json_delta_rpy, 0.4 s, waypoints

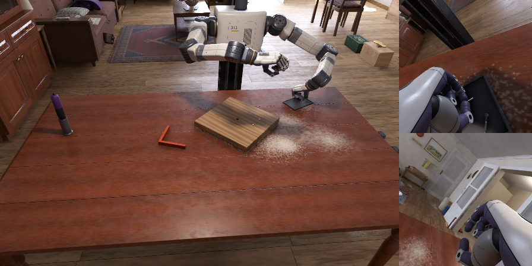R 690 60 328, 14 61 -78, 18 76 63, 4, tips 18 33 106, 18 61 108, 7 44 74, -10 40 66, -21 39 60. L 396 313 -1, 0 0 -100, 86 51 0, 0, tips 18 -40 105, 19 -54 107, 7 -45 65, -10 -42 57, -22 -42 52. Base. Camera 1732 -365 856, -78 6 -62, 7 100 0

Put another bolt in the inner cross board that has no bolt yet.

{"right": {"position": {"x": -0.1, "y": -0.1, "z": 0.0}, "rotation": {"roll": -0.1, "pitch": 0.0, "yaw": 0.0}, "thumb": {"thumb_x": 0.0, "thumb_y": -0.2, "thumb_z": 0.0}, "index": {"index_x": -0.1, "index_y": 0.0, "index_z": -0.1}, "middle": {"middle_x": 0.0, "middle_y": 0.0, "middle_z": 0.1}, "ring": {"ring_x": 0.0, "ring_y": 0.1, "ring_z": -0.7}, "little": {"little_x": 0.1, "little_y": 0.0, "little_z": 0.1}}, "left": {"position": {"x": -0.1, "y": -0.4, "z": 11.5}, "thumb": {"thumb_x": 0.0, "thumb_y": -0.9, "thumb_z": -0.2}, "index": {"index_x": 0.0, "index_y": 1.0, "index_z": -1.0}, "middle": {"middle_x": 0.0, "middle_y": 0.5, "middle_z": 2.1}, "ring": {"ring_x": 0.0, "ring_y": 1.0, "ring_z": 1.8}, "little": {"little_x": 1.0, "little_y": 1.0, "little_z": 1.0}}}
